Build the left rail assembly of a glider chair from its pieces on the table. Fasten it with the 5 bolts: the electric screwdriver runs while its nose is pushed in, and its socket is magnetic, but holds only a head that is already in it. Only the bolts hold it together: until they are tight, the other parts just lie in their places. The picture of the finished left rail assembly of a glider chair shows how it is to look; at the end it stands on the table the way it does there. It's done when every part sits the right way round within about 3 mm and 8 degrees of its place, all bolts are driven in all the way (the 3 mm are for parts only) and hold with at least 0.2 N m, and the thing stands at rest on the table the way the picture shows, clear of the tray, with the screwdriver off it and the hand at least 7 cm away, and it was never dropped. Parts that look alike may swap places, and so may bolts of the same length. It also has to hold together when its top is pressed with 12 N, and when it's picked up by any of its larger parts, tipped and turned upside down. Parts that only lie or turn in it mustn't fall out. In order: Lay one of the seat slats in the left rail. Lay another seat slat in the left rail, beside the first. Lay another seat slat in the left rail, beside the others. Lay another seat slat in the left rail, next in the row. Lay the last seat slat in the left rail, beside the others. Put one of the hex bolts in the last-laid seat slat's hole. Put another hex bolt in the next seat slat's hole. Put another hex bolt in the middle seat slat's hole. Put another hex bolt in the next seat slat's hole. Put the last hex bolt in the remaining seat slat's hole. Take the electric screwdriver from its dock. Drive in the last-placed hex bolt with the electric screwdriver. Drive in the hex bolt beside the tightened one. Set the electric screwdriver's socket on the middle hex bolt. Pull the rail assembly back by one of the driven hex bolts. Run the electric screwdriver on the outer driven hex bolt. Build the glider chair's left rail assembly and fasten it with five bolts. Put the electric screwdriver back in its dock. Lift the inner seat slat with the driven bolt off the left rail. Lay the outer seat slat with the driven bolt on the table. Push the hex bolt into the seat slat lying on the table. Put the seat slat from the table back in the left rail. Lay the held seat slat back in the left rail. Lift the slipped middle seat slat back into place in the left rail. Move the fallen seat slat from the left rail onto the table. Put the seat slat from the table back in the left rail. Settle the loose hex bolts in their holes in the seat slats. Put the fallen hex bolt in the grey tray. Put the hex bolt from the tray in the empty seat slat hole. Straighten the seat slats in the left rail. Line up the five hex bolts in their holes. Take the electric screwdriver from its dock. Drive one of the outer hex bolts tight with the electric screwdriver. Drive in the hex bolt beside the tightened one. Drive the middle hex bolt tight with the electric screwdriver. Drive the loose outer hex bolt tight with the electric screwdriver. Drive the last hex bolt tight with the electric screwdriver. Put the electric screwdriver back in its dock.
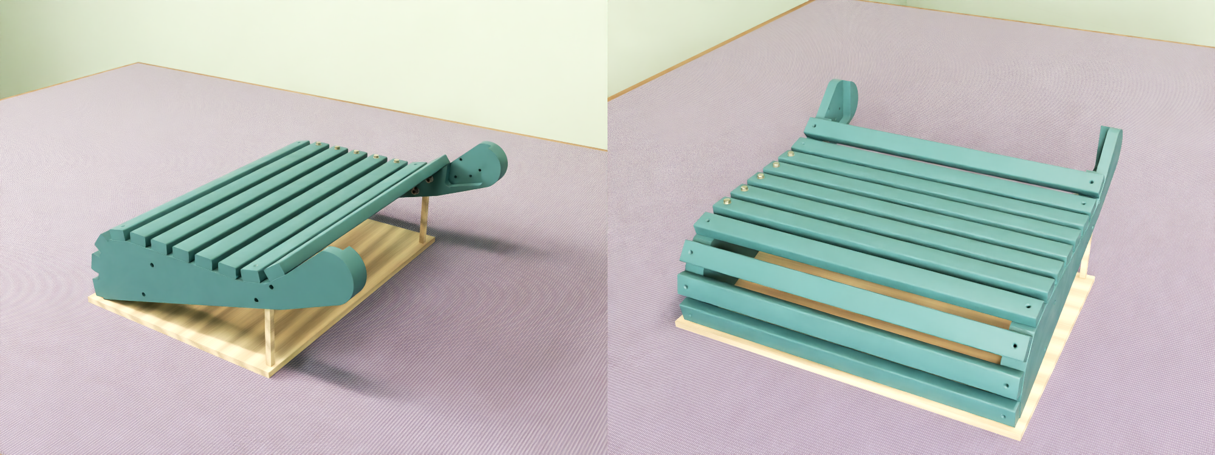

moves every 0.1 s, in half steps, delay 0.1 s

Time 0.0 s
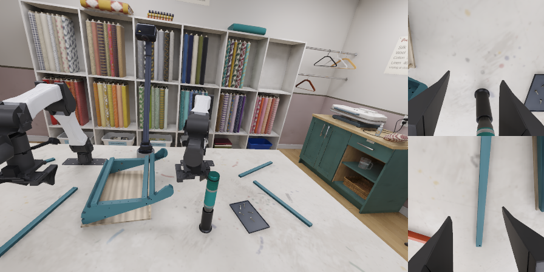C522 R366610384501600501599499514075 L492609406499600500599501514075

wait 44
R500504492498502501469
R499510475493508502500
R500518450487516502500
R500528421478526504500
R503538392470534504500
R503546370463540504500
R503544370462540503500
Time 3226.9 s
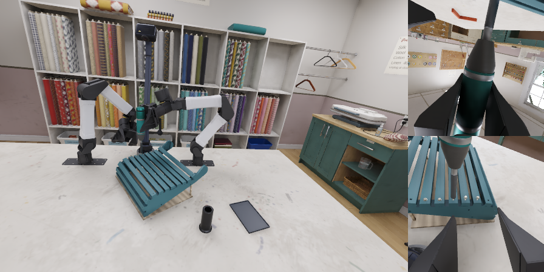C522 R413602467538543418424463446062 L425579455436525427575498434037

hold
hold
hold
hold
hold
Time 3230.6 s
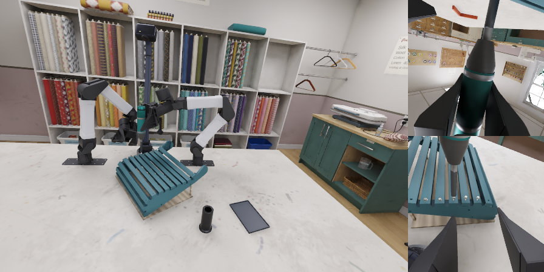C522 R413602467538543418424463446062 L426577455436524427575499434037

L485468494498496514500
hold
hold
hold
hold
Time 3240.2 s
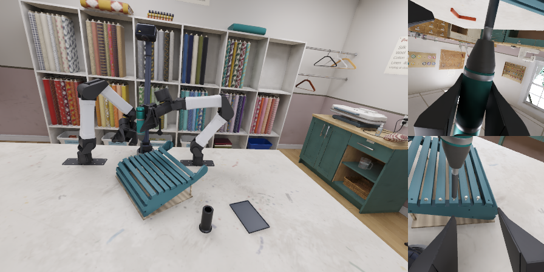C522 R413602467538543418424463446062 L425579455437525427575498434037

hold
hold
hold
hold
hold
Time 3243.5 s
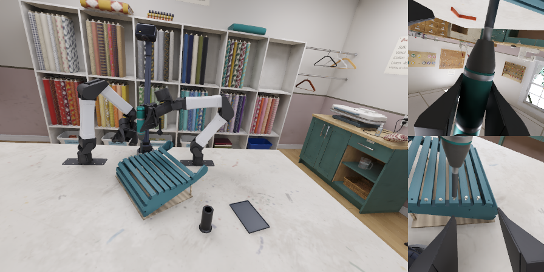C522 R413602467538543418424463446062 L425578455437525427575498434037

L489460495
hold
hold
hold
hold
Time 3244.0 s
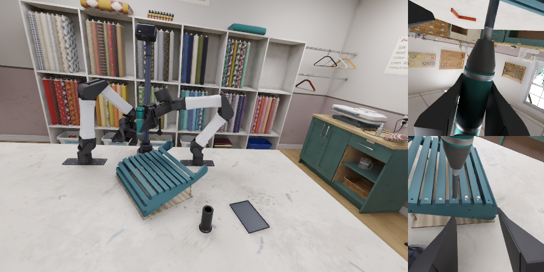C522 R413602467538543418424463446062 L425579455437525427575498434037

hold
hold
hold
hold
hold
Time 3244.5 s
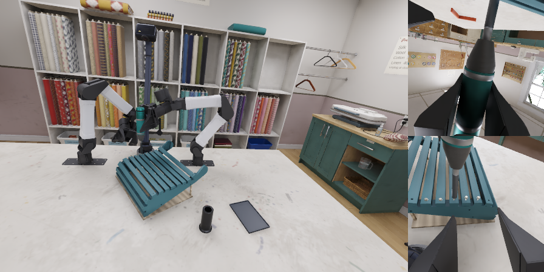C522 R413602467538543418424463446062 L425579455437525427575498434037

hold
hold
hold
hold
hold
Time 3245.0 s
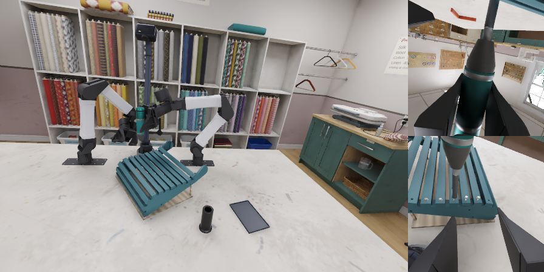C522 R413602467538543418424463446062 L425579455437525427575498434037

hold
hold
hold
hold
hold
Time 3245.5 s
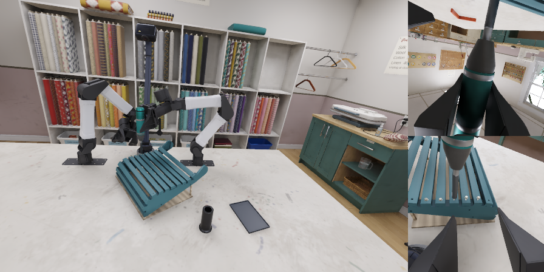C522 R413602467538543418424463446062 L425579455437525427575497434037

hold
hold
hold
hold
hold
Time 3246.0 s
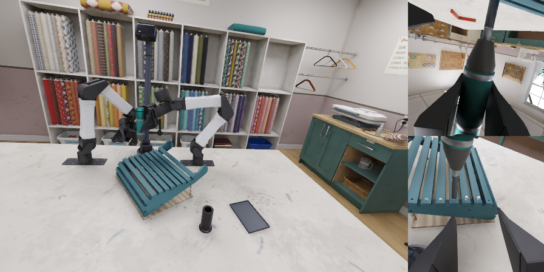C522 R413602467538543418424463446062 L425579455437526427575497434037

hold
hold
hold
hold
hold
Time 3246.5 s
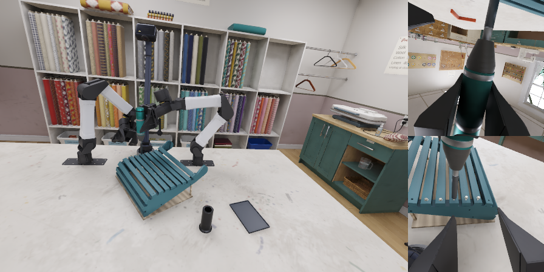C522 R413602467538543418424463446062 L425579455437526427575497434037

hold
hold
hold
hold
hold
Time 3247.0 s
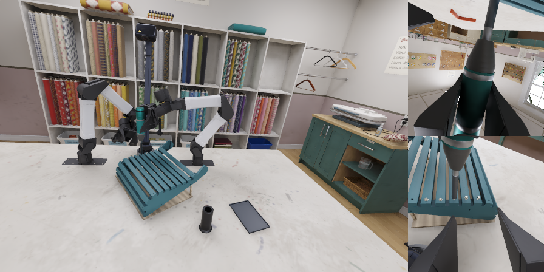C522 R413602467538543418424463446062 L425579455437526427575497434037

hold
hold
hold
hold
hold
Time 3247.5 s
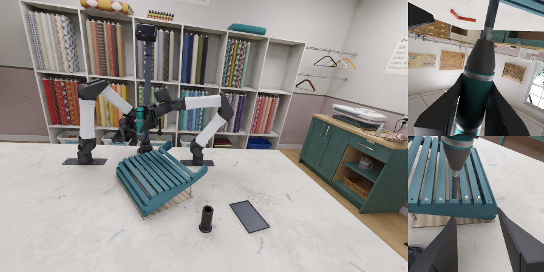C522 R413602467538543418424463446062 L425579455437526427575497434037

hold
hold
hold
hold
hold
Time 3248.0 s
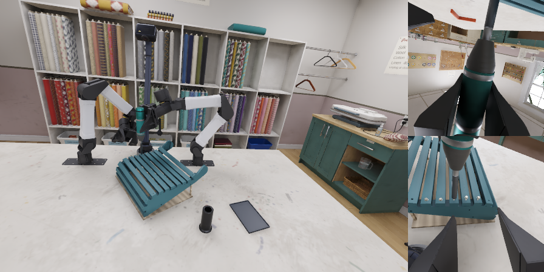C522 R413602467538543418424463446062 L425579455437526427575497434037

hold
hold
hold
hold
hold
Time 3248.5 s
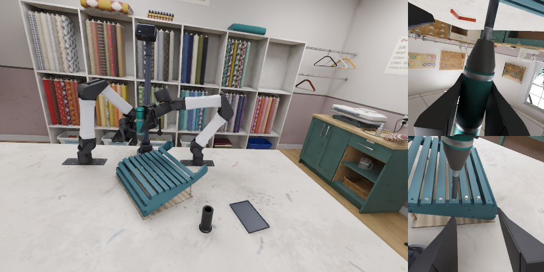C522 R413602467538543418424463446062 L425579455437526427575497434037

hold
hold
hold
hold
hold
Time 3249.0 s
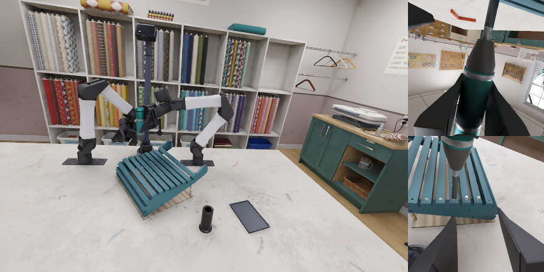C522 R413602467538543418424463446062 L425579455437526427575497434037

hold
hold
hold
hold
hold
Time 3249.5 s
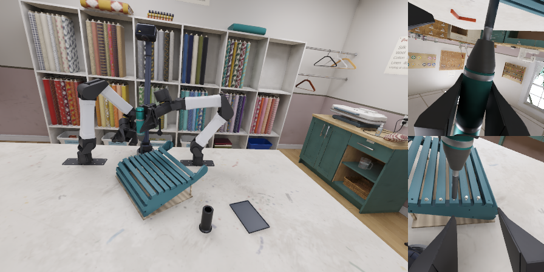C522 R413602467538543418424463446062 L425579455437526427575497434037

L491448495498496522500
L495434494498496529500
L497422495497496532500
L498412493496496536500
L500410494495498538500
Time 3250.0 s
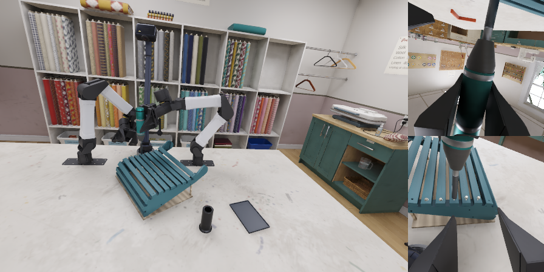C522 R413602467538543418424463446062 L425579455437526427575497434037

L500410492494500540500
L498410491494504540500
L496412493493512540500
L492416493491518537500
L488422497490524535500
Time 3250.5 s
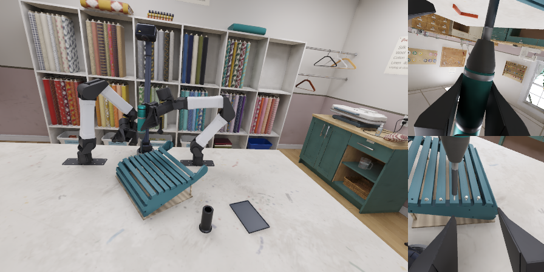C522 R413602467538543418424463446062 L426576455435523427575500434037

L487424502487530531500
L484422506485532531500
L483420508485534531500
L481416509482536532500
L481414509482534532500
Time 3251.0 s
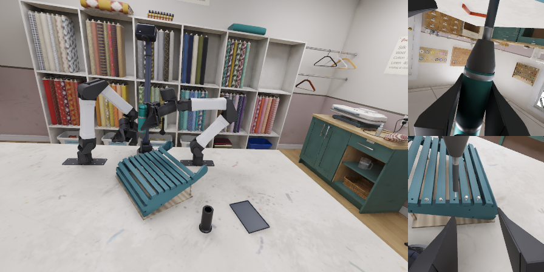C522 R413602467538543418424463446062 L427575454427520435567501425037

L481414509482532532500
L482414511482528532500
L483416509
L485418508487514531500
L486424504490508528500
